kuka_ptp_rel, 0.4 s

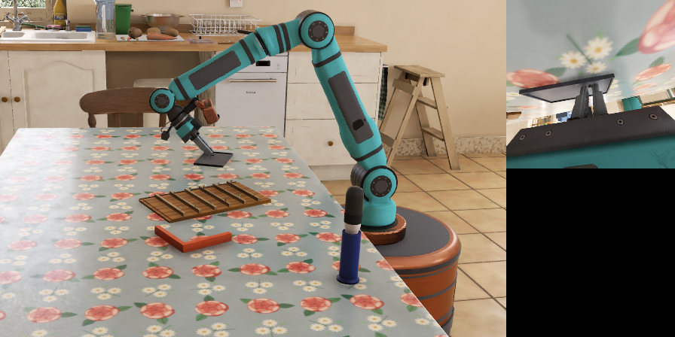R joints 30 21 98 12 102 -165, 612 -271 779, -46 51 -72, -74 -67 0, 9. Base. Camera 1954 1412 1395, -65 -70 -30, -74 67 3

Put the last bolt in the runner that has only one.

PTP_REL {A1 -0.01, A2 -0.21, A3 -0.11, A4 0.04, A5 0.04, A6 -0.02}
GRIP(6.4)
